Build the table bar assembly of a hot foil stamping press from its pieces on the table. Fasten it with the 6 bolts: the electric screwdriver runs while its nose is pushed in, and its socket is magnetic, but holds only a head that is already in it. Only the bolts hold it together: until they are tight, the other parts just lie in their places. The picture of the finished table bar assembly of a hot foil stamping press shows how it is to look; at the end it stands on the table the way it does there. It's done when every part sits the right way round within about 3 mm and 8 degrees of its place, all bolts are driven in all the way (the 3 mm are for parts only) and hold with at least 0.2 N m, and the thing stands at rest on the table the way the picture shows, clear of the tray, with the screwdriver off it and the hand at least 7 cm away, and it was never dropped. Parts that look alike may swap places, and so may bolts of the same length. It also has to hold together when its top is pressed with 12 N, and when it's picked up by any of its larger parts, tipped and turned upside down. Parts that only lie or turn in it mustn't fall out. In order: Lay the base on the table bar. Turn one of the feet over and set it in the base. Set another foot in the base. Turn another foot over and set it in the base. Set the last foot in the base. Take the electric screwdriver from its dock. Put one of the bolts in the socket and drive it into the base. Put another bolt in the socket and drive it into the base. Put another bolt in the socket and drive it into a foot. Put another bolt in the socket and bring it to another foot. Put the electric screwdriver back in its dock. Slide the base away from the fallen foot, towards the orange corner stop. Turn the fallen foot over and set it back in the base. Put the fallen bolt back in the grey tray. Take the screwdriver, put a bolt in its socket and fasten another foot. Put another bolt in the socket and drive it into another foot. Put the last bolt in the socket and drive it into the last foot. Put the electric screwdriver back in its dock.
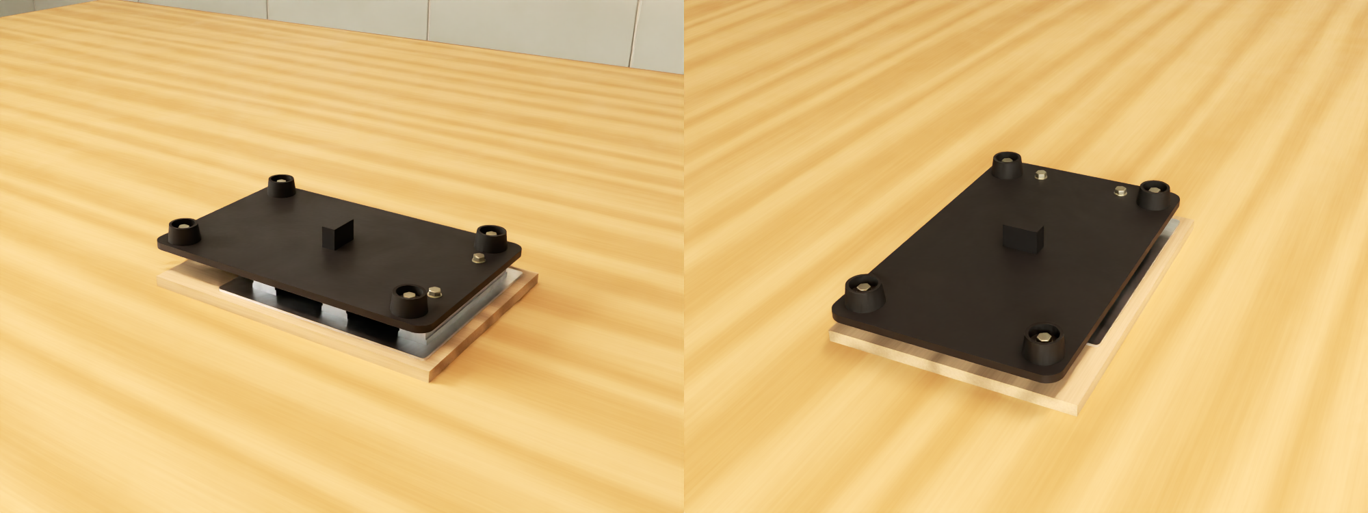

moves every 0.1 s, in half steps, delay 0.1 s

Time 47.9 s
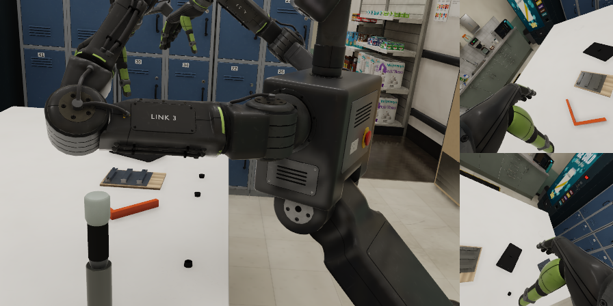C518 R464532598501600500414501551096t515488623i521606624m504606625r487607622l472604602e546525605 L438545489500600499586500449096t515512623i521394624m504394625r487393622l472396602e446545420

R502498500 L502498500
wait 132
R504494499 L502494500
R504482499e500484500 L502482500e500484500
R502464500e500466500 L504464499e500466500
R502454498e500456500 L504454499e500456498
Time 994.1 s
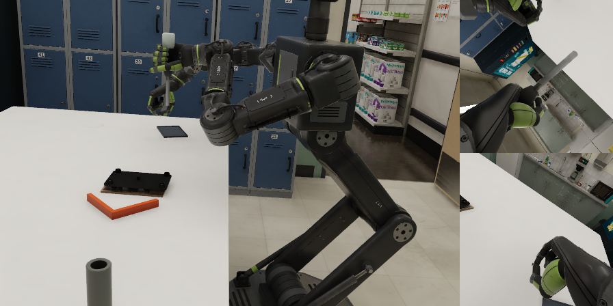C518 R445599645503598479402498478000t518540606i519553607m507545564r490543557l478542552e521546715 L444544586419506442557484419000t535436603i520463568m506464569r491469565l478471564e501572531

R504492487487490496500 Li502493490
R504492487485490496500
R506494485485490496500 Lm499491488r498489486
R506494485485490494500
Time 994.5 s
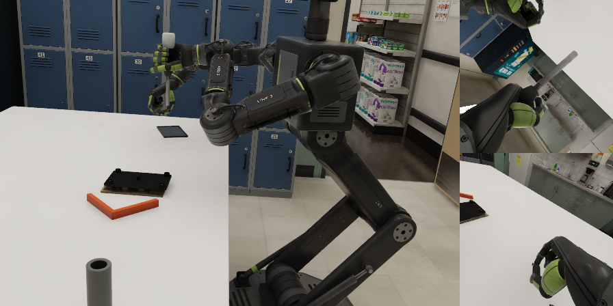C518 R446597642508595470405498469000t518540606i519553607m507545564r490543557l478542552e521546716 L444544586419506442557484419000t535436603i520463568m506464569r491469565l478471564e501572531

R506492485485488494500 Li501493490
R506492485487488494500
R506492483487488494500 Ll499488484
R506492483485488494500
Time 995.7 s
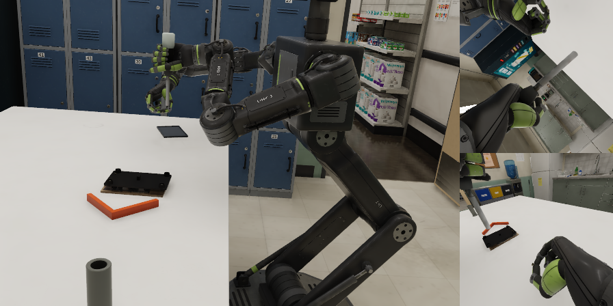C518 R449593629533574441413499451000t518540606i519553607m507545564r490543557l478542552e516553712 L444544586419506442557484419000t535436603i520463569m505464569r491469565l478471564e501572531

R510492472476500485500
R508494473476500485500
R508494471478500487500 Li501493489r500488486
R512494470478500487500 Lm501491488
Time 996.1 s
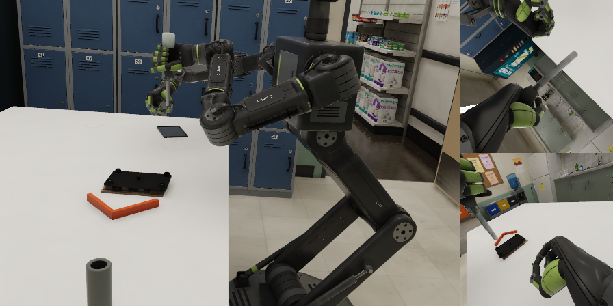C518 R451591623540558429413499451000t518540606i519553607m507545564r490543557l478542552e515557711 L444544586419506442557484419000t535436603i520463569m505464569r491469565l478471564e501572531

R512494470476500485500e495520491
R510492470476500485500
R508492469476500487500 Lm500491488
R508496471478500487500
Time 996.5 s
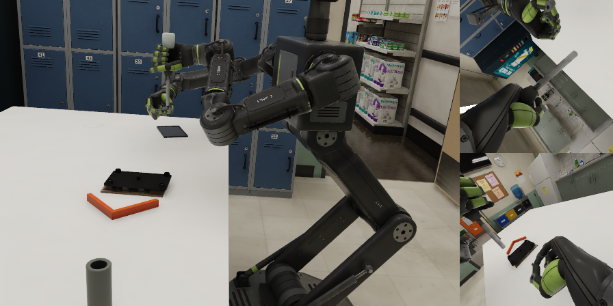C518 R453589616545539420413500451000t518540606i519553607m507545564r490543557l478542552e514562708 L444544586419506442557484419000t535436603i520463568m506464569r491469565l479471564e501572531

R510496472478500485500e501544480
R508494473476500485500 Lr499489486
R510496470476500485500e506556473
R512494470476498485500e510560470
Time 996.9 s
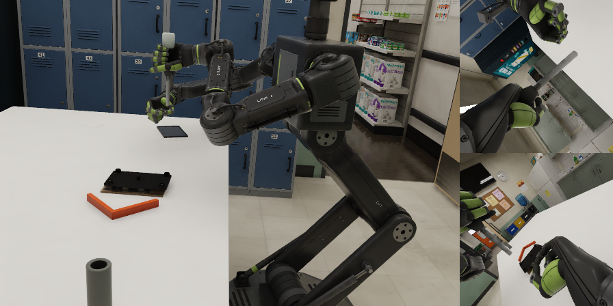C518 R454588610548519415413500451000t518540606i519553607m507545564r490543557l478542552e514571704 L444544586419506442556484419000t535436603i520463568m506464569r491469565l479471564e501572531

R514494470476500485500e512558470 Li501493490
R512490470476500487500e514554468 Lr498489486
R512490470476500487500e515556464
R512494470478500485500e516556459 Lm499491488
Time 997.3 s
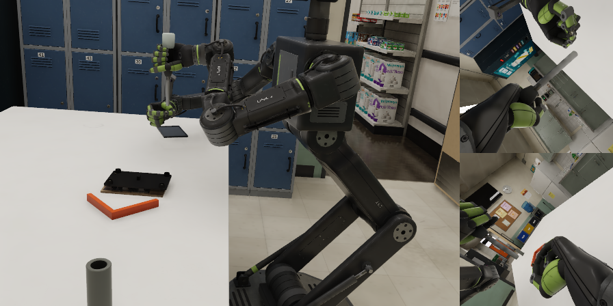C518 R456586603550498413413500450000t518540606i519553607m507545564r490543557l478542552e516584698 L444544586419506442557484419000t535436603i520463568m506464569r491469565l479471564e501572531

R512498472480500487500e518554457
R510496474480500489500e518548455
R509496477482500490500
R508496483487500492500e512530468
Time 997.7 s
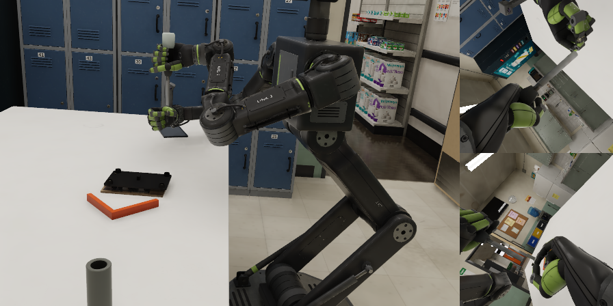C518 R458585598549479415413500450000t518540606i519553607m507545564r490543557l478542552e520595689 L444544586419506442557484419000t535436603i520463568m505464569r491469565l479471564e501572531

R505496489491500495500
Lm500491488
Lr499489486
hold
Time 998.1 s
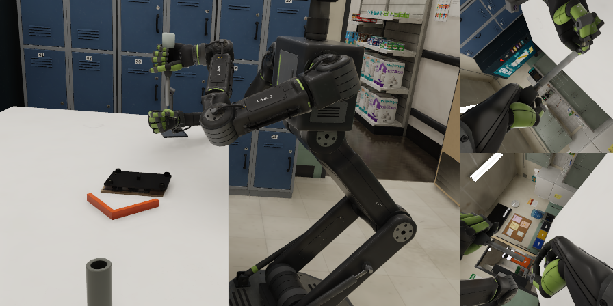C518 R458584595548471417413500450000t518540606i519553607m507545564r490543557l478542552e522599684 L444544586419506442557484419000t535436603i520463568m505464569r491469565l479471564e501572531

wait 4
Lr500488486
hold
Lm501491488
hold
hold
hold
Lr499489486
hold
L502502500m500491487
L502508502e497494492
L502510502r498489486e494488489
L502506502m499491488
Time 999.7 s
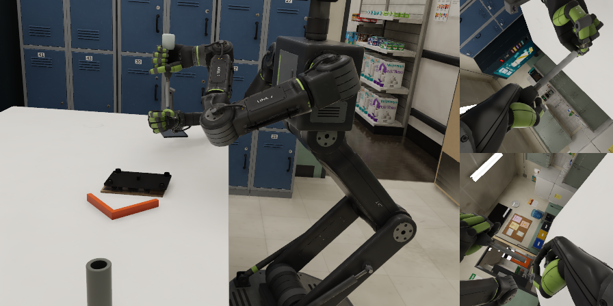C518 R458584595548471417413500450000t518540606i519553607m507545564r490543557l478542552e522599684 L444545587419506442556484419000t535436603i520463568m506464569r491469565l479471564e501572531

L502504500e497494496
hold
hold
hold
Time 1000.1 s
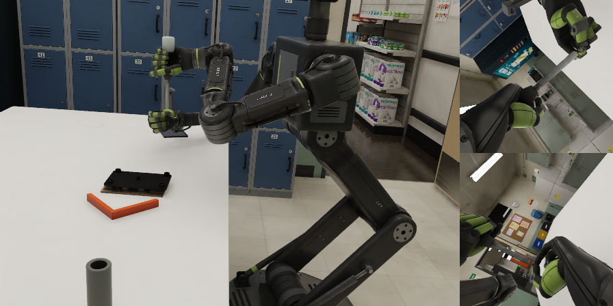C518 R458584595548471417413500450000t518540606i519553607m507545564r490543557l478542552e522599684 L444547587419506442557484419000t535436603i520463568m505464569r491469565l479471564e500570529

Lm500491488
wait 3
Lr499488486
hold
Li502493490
hold
hold
Li501493490
hold
hold
Lr499488486
L504500499
L504504499e497492494
L504506497
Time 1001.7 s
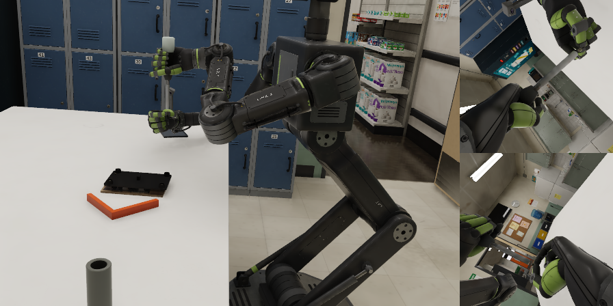C518 R458584595548471417413500450000t518540606i519553607m507545564r490543557l478542552e522599684 L444548587419506442556484419000t535436603i520463568m505464569r491469565l479471564e500570529

L503504495e496486488
L504504497e494484489
L504500499e493484493
L502500500i500493490m501491488e493484495
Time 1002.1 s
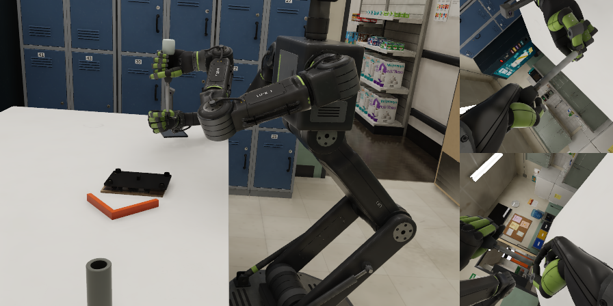C518 R458584595548471417413500450000t518540606i519553607m507545564r490543557l478542552e522599684 L444549587419506442557484419000t535436603i520463568m505464569r491469565l479471564e499567527

hold
L500498500e497488496
R504496497 L502498498
L503498495
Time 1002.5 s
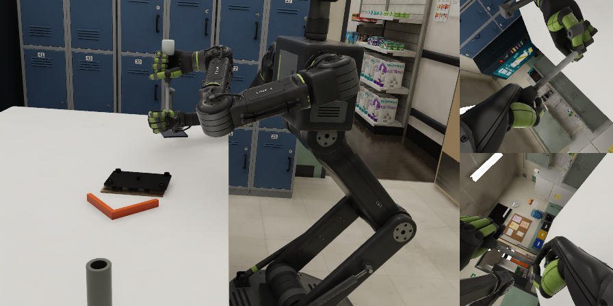C518 R458584595548471417413500450000t518540606i519553607m507545564r490543557l478542552e522599684 L444549587419506442556484419000t535436603i520463568m506464569r491469565l479471564e498565526

L503498495m500490489
L503496495i501493490
L506496497
L506498499
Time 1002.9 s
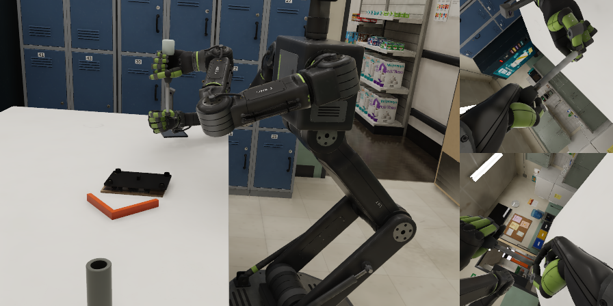C518 R459584595548471417413500450000t518540606i519553607m507545564r490543557l478542552e522599684 L444549587419507442556484419000t535436603i520463568m506464569r491469565l479471564e498564525

L504498501
Rt501502499 L505498503
Lm499491488
L504498499500500500500
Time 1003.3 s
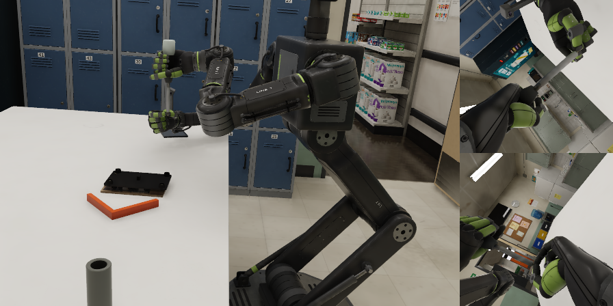C518 R459584595548471417413500450000t517540606i519553607m507545564r490543557l478542552e522599684 L445549587419506442557484419000t535436603i520463568m506464569r491469565l479471564e498564526

hold
hold
hold
Lm500491488
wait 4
L502498500
L500498498
hold
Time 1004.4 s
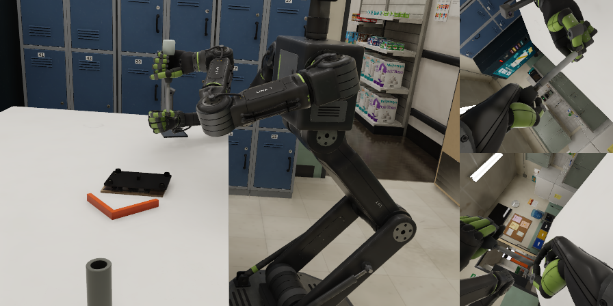C518 R458584595548471417413500450000t518540606i519553607m507545564r490543557l478542552e522599684 L444549587419506442557484419000t535436603i520463568m505464569r491469565l479471564e498564526

L499498496
L499498496
Lm501491488
hold
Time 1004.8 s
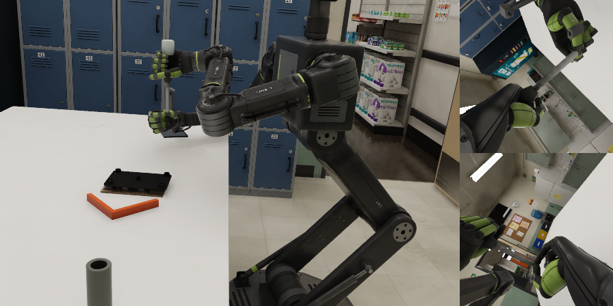C518 R458584595548471417413500450000t518540606i519553607m507545564r490543557l478542552e522599684 L444549587419507442556484419000t535436603i520463568m506464569r491469565l479471564e498564526

hold
Li502493490m500491488
hold
hold
Li501493490
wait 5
L503496495
L503496493m499491488
L503496495
L506498499i500493490
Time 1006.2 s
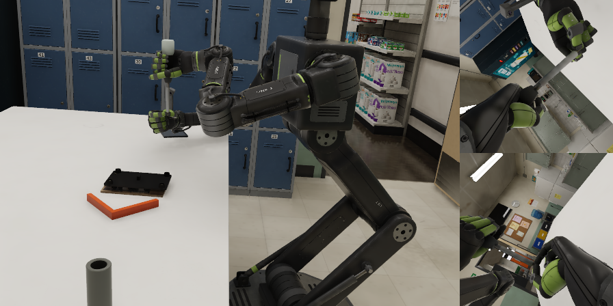C518 R458584595548471417413500450000t518540606i519553607m507545564r490543557l478542552e522599684 L444549587419507442556484419000t535436603i520463568m506464569r491469565l479471564e498564525

Rt500503498i500499500
R502500500t500503498i500499500 L505496503
L501496504m500491488
R502498498 L499496504
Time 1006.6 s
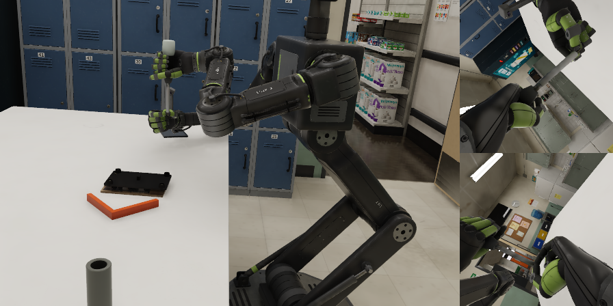C518 R458584595548471417413500450000t518541606i519552606m507545564r490543557l478542552e522599684 L444550587419506442557483419000t535436603i520463568m505464569r491469565l479471564e498564525

L498496500
L500494498l500488485
L501494496i501493490
L503496493
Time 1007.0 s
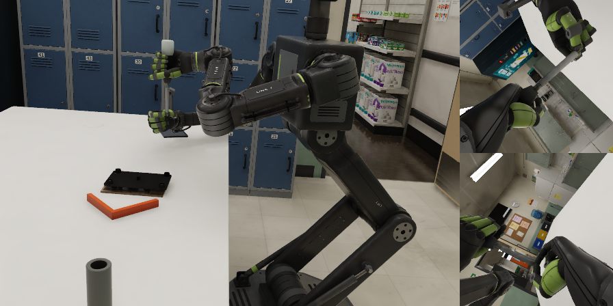C518 R458584595548471417413500450000t518541605i519552606m507545564r490543557l478542552e522599684 L444549587419506442556483419000t535436603i520463568m505464569r491469565l479470564e498564526

hold
Ll499489484
hold
hold
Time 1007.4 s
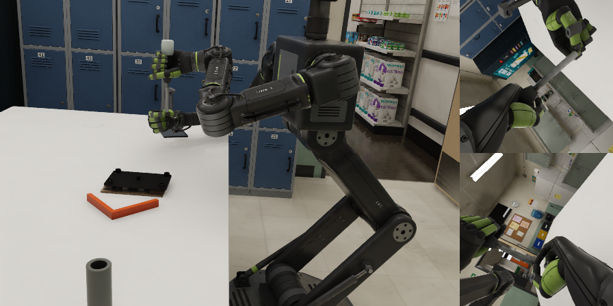C518 R458584595548471417413500450000t518541605i519552606m507545564r490543557l478542552e522599684 L444549587419506442556483419000t535436603i520463568m505464569r491469565l479470564e498564525

hold
hold
Lr499489486
Lm501491488l499489484
hold
hold
L502498500m500491488
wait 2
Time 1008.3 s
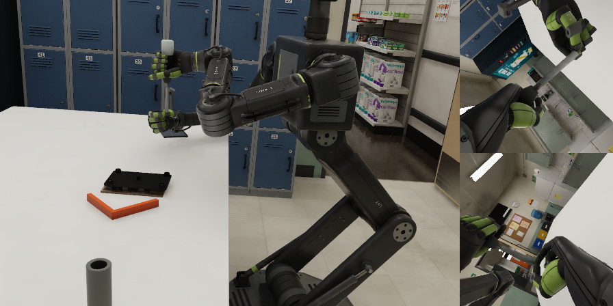C518 R458584595548471417413500450000t518541605i519552606m507545564r490543557l478542552e522599684 L444549587419506442556483419000t535436603i520463568m506464569r491469565l479470564e498564525

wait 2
Li502493490
Rt500502499i500499500m500500501
Rr500500501l500499501
Rm500500501r500499501
Rt500501500m500500501 Li501493490
Rm500499502r500499501l501500501 Lm499491488
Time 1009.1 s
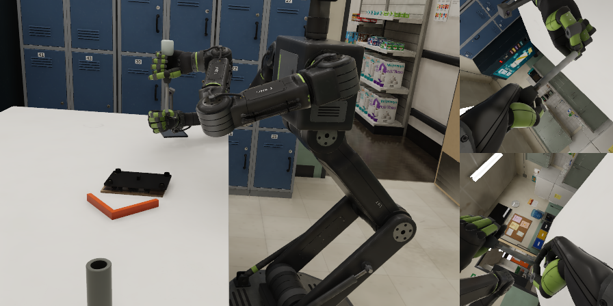C518 R458584595548471417413500450000t518541606i519552606m507544565r490542558l478541553e522599684 L444550587419506442556483419000t535436603i520463568m506464569r491469565l479470564e498564525

hold
R504502497
R504508497r500500501l500500501e507510489
R504512497m499500501
R504512497e508512485 Li500493490m500491488
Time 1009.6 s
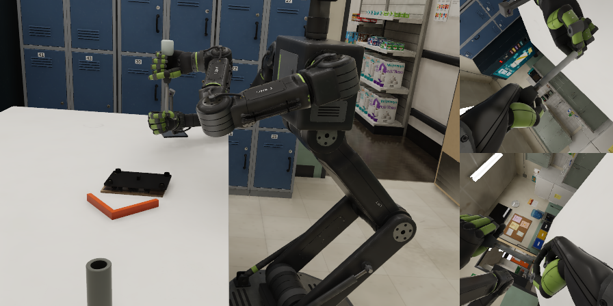C518 R458585595548471417413500450000t518541606i519552606m507544567r490541560l479541554e523600683 L444550587419506442556483419000t535436603i520463568m505464569r491469565l479470564e498564525

R502512498
R502514498
R502508500
hold
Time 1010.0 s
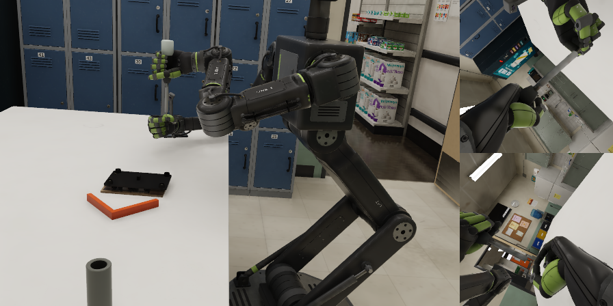C518 R458589595548471417413500450000t518541606i519552607m506543567r490541560l479541554e524602680 L443550587419506442557483419000t535436603i520463568m505464569r491469565l479470564e498564525

Ll498489483
Li501493490
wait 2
Ll499488484
hold
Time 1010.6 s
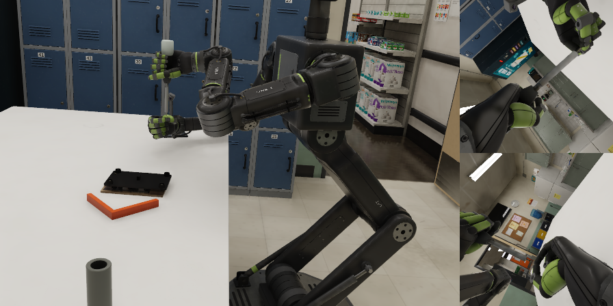C518 R458589595548471417413500450000t518541606i519552607m506543567r490541560l479541554e524602680 L443550587419506442557484419000t535436603i520463568m505464569r491469565l478471564e498564525

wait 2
Ll499488484
Lm501491488
R502498500502500502500t500504498i500497499m500500501r500500501l500499501 L503498495
R503496506509500505500t501511494i502491495 L507502481
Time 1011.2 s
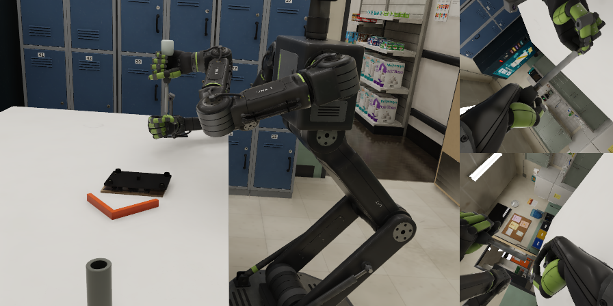C518 R458589595548471417413500450000t518541606i519552607m506543567r490541560l479541554e524602680 L443550587419506442557484419000t535436603i520463568m506464569r491469565l478471564e498564525

R502492514518500512500t502512493i502490494m500501499r499501498l500500499 L511508462500498500500l500488484
R499490520527500516500t503518487i504484488m500501498l501501498 L513516448500496500500m500491488
R497488523533500520500m500500497r500501497l501501498 L513524437502494500500
R498486527538500523500t503519487i504483488m500500497r500501497l500501498 L512530428502494498500
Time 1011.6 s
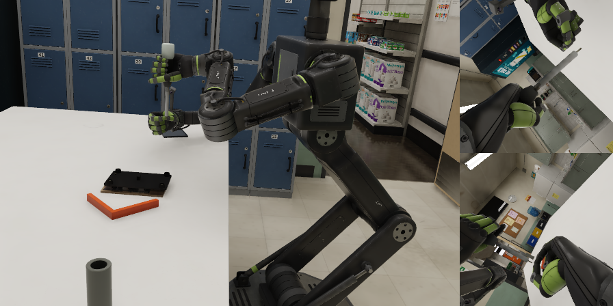C518 R458588599550489414413500450000t518542606i519551607m506544566r490542559l479541554e521595689 L445553578420505441558484420000t535436603i520463568m506464569r491469565l479471564e502568516

R498484529540500525500t503520486i504483487 L513534423500494498500
R498484529542500524500t502514491i503488492m500500502r500499501l501499501 L515538421500492500500
R498484527542500524500t501503497i501498498m500498504r500498506l501498503 L517542423502492500500l499489484e543518433
R498484527542502526500t500496500i499504500m500501506r500498508l501498506 L518544425502492500500
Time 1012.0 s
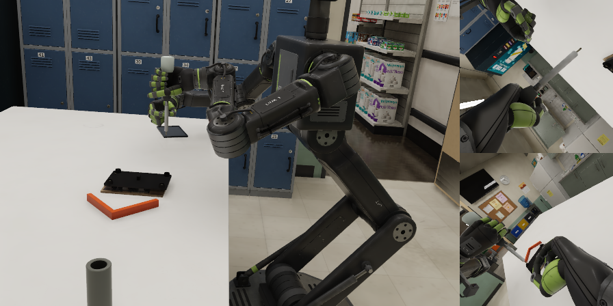C518 R457587605548525416413500450000t518542606i519552607m506544565r490542558l479540553e518581700 L448562561423505437562484423000t535436603i520463568m506464569r491469565l479471564e510573500

R496484529544504526500t500495500i499505501m500500505l500499505 L518544429502494500500i502493490
R498486529544506524500i499504501r500499503 L516540439500494498500m499491488
R498488527542506524500m500500502r500500502l500500502 L513536452500494498500
R497490525542506524500i500501500m500500502 L510534468
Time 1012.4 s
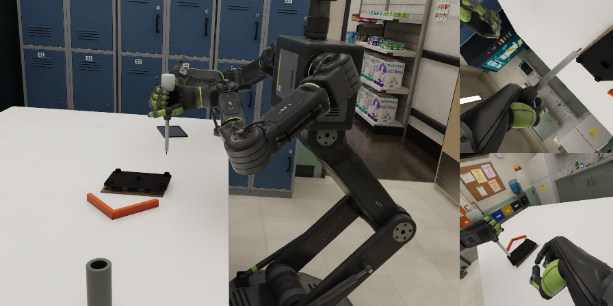C518 R456586611540555427412500453000t518538606i519556608m506543571r490540565l479539558e516569707 L451570548425505434565484426000t535436603i520463568m506464569r491469565l479471564e518576491

R497492525544506522500i500501500m500500502 L505530481502498500500i501493490
R499492524546506522500m500500502 L503526490
R499494524546506522500t500499500 L503522495l499489484
R499494524544506522500 L504512499
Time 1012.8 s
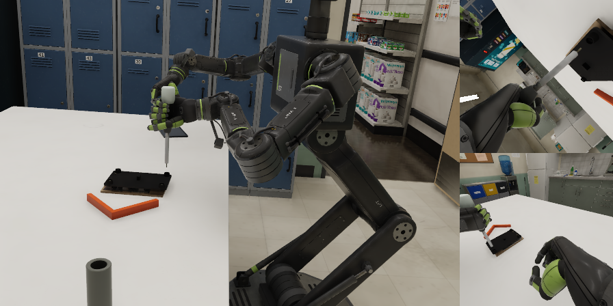C518 R455586618525582448410500457000t518537606i519557608m506543573r490540566l479539560e515559710 L452578543427506432566484427000t535436603i520463568m505464569r491469565l479471564e524579487

R499494524544506522500i500501500 Lm500491488e496496499
R499494524545506520500 L502496500
R498496527545506518500t500499500
R499500536538508515500 L502496498i500493490
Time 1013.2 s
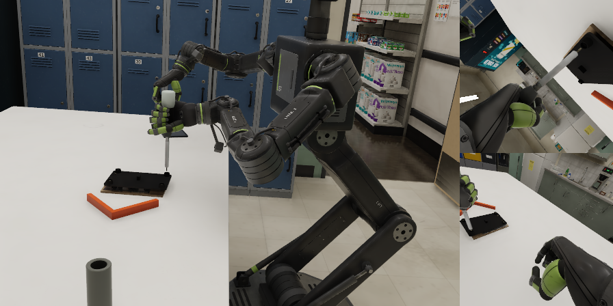C518 R453585626508598482408500462000t518536606i519558608m506543574r490540566l479539560e509557707 L452579543427505432566484427000t535436603i520463568m505464569r491469565l479471564e524579487

R501502550530510512500
R502506568517514508500
R503510576504516501500
R506508568500514500500
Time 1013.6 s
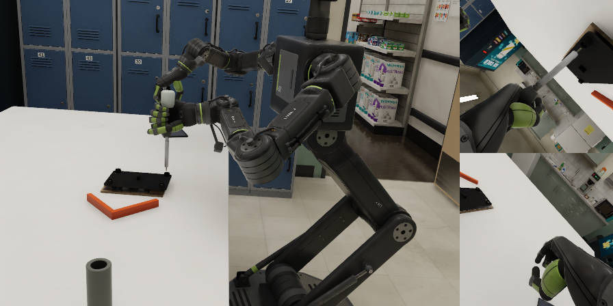C518 R453587637500600500405500469000t517536606i519558608m506543574r490540566l479539560e513554710 L452580543427506432566484427000t535436603i520463568m505464569r491469565l479471564e524579487

R508506553500510500500
R511504537500508500500
R513502522500506500500
R511500508
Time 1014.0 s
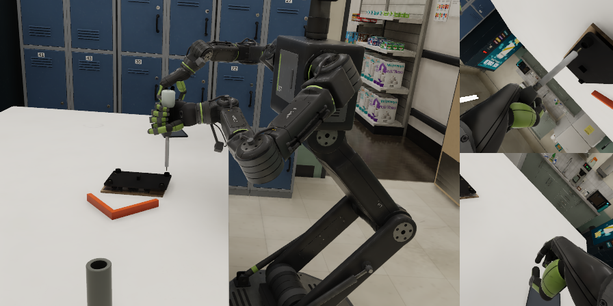C518 R454589650500600500402500478000t517536606i519558608m506543574r490540566l479539560e525541717 L452579543427506432566484427000t535436603i520463568m505464569r491469565l479471564e524579487

Li501493490
hold
R502498500
hold
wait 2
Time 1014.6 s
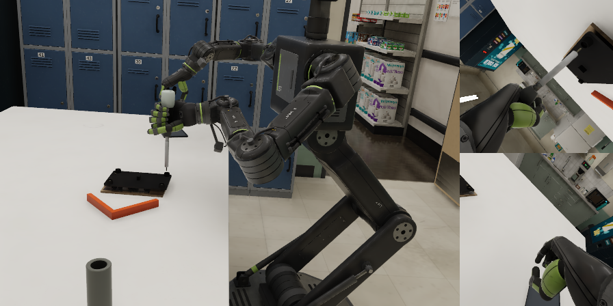C518 R455589651500600500402500479000t517536606i519558608m506543574r490540566l479539560e526541718 L452579543427506432566484427000t535436603i520463568m506464569r491469565l479471564e524579487

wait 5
Lm501491488
hold
hold
hold
L504502499m500491488
L504506499r499489485l499488484
L504508499
L504508499
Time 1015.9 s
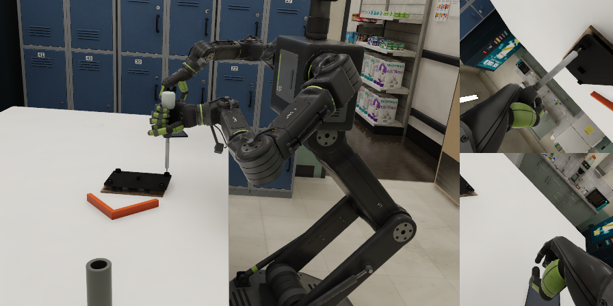C518 R455589651500600500402500479000t517536606i519558608m506543574r490540566l479539560e526541718 L452581543427506432566484427000t535436603i520463568m506464569r491469565l479471564e524579487

L504506499i502493490
hold
L504502499m499491488
Lr499489486
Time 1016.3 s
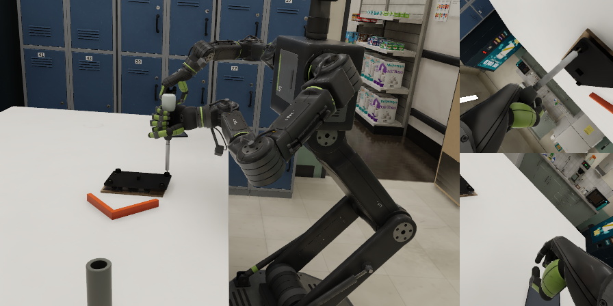C518 R455589651500600500402500479000t517536606i519558608m506543574r490540566l479539560e526541718 L452582543427505432566484427000t535436603i520463568m506464569r491469565l479471564e525580487

hold
L502500498i501493490
hold
hold
hold
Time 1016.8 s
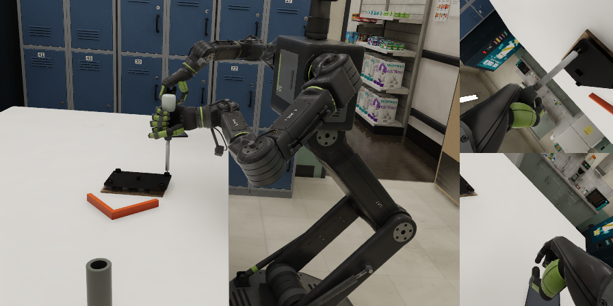C518 R455589651500600500402500479000t517536606i519558608m506543574r490540566l479539560e526541718 L452582543427506432566484427000t535436603i520463569m505464569r491469565l479471564e525580487

hold
Li500492490
Lm500491488
hold
L500498500
L500496498
L499496496
L501496496i501493490
L503496495
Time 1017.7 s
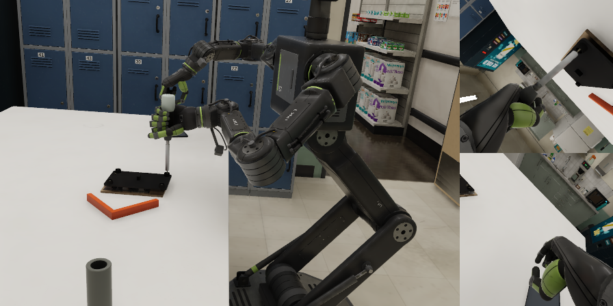C518 R455589651500600500402500479000t517536606i519558608m506543574r490540566l479539560e526541718 L452582543427506432566484427000t535436603i520463568m505464569r491469565l479471564e525580487

L506494497
L506496499
L504498501
L503498504
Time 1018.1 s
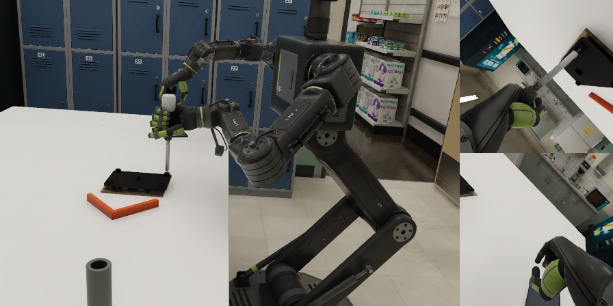C518 R455589651500600500402500479000t517536606i519558608m506543574r490540566l479539560e526541718 L452582543427506432566484427000t535436603i520463568m505464569r491469565l479471564e525580487

L501498504m501491488
L498498500
L497498496l499488485
L499498494i501493490
